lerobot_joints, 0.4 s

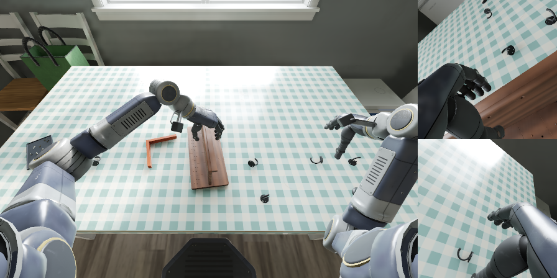R joints 56 35 -23 111 27 -105 -7, 441 -403 171, 0 0 -100, 99 -17 0, 96, tips 15 -12 123, 21 106 124, 4 106 125, -13 107 122, -28 104 102. L joints 28 64 -73 82 83 -71 -36, 494 7 116, 0 -1 -100, -13 99 -1, 58, tips 15 -10 124, 21 -83 126, 4 -83 126, -12 -84 122, -27 -86 110. Torso joints 530. Base. Head 0 53. Camera 108 -1 622, 60 0 -80, 0 -100 0
{"right_j1.pos": 56.4, "right_j2.pos": 34.8, "right_j3.pos": -22.9, "right_j4.pos": 110.8, "right_j5.pos": 27.4, "right_j6.pos": -104.7, "right_j7.pos": -6.7, "right_grip.pos": 100, "right_thumb_x.pos": 15.0, "right_thumb_y.pos": -12.0, "right_thumb_z.pos": 123.1, "right_index_x.pos": 21.1, "right_index_y.pos": 105.6, "right_index_z.pos": 124.2, "right_middle_x.pos": 4.0, "right_middle_y.pos": 106.2, "right_middle_z.pos": 125.3, "right_ring_x.pos": -12.5, "right_ring_y.pos": 106.7, "right_ring_z.pos": 121.6, "right_little_x.pos": -28.1, "right_little_y.pos": 104.4, "right_little_z.pos": 102.2, "left_j1.pos": 27.6, "left_j2.pos": 64.4, "left_j3.pos": -73.2, "left_j4.pos": 82.1, "left_j5.pos": 83.2, "left_j6.pos": -70.7, "left_j7.pos": -36.5, "left_grip.pos": 60, "left_thumb_x.pos": 14.8, "left_thumb_y.pos": -10.4, "left_thumb_z.pos": 124.0, "left_index_x.pos": 21.0, "left_index_y.pos": -83.2, "left_index_z.pos": 125.5, "left_middle_x.pos": 4.1, "left_middle_y.pos": -83.4, "left_middle_z.pos": 125.6, "left_ring_x.pos": -12.4, "left_ring_y.pos": -83.9, "left_ring_z.pos": 121.6, "left_little_x.pos": -27.4, "left_little_y.pos": -85.9, "left_little_z.pos": 109.5, "t1.pos": 529.7, "forward.pos": 0.0, "left.pos": 0.0, "turn_left.pos": 0.0, "pan.pos": 0.1, "tilt.pos": 53.1}

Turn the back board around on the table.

{"right_j1.pos": 56.4, "right_j2.pos": 34.8, "right_j3.pos": -22.9, "right_j4.pos": 110.8, "right_j5.pos": 27.4, "right_j6.pos": -104.7, "right_j7.pos": -6.7, "right_grip.pos": 100, "right_thumb_x.pos": 14.9, "right_thumb_y.pos": -11.9, "right_thumb_z.pos": 123.1, "right_index_x.pos": 21.1, "right_index_y.pos": 105.6, "right_index_z.pos": 124.2, "right_middle_x.pos": 3.9, "right_middle_y.pos": 106.2, "right_middle_z.pos": 125.3, "right_ring_x.pos": -12.6, "right_ring_y.pos": 106.7, "right_ring_z.pos": 121.6, "right_little_x.pos": -28.2, "right_little_y.pos": 104.3, "right_little_z.pos": 102.2, "left_j1.pos": 27.6, "left_j2.pos": 64.4, "left_j3.pos": -73.2, "left_j4.pos": 82.1, "left_j5.pos": 83.2, "left_j6.pos": -70.8, "left_j7.pos": -36.5, "left_grip.pos": 44, "left_thumb_x.pos": 14.9, "left_thumb_y.pos": -18.5, "left_thumb_z.pos": 124.8, "left_index_x.pos": 21.0, "left_index_y.pos": -74.5, "left_index_z.pos": 125.6, "left_middle_x.pos": 4.1, "left_middle_y.pos": -73.7, "left_middle_z.pos": 125.7, "left_ring_x.pos": -12.4, "left_ring_y.pos": -75.2, "left_ring_z.pos": 121.7, "left_little_x.pos": -27.4, "left_little_y.pos": -79.4, "left_little_z.pos": 109.6, "t1.pos": 529.7, "forward.pos": -0.1, "left.pos": -0.2, "turn_left.pos": 0.0, "pan.pos": 0.2, "tilt.pos": 53.1}
